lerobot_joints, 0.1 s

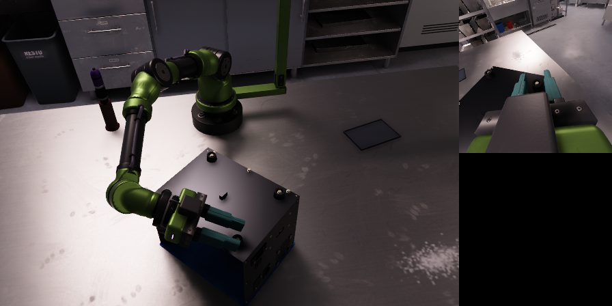R joints 37 64 38 51 16 88 -127, 612 -22 969, 33 89 -30, 94 -35 0, 35. Camera 1039 -63 1587, -72 7 -69, 13 99 -4
{"j1.pos": 36.9, "j2.pos": 63.5, "j3.pos": 37.5, "j4.pos": 50.5, "j5.pos": 15.5, "j6.pos": 87.7, "j7.pos": -126.9, "grip.pos": 37}

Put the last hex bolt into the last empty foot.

{"j1.pos": 36.9, "j2.pos": 63.5, "j3.pos": 37.5, "j4.pos": 50.5, "j5.pos": 15.5, "j6.pos": 87.8, "j7.pos": -126.9, "grip.pos": 35}
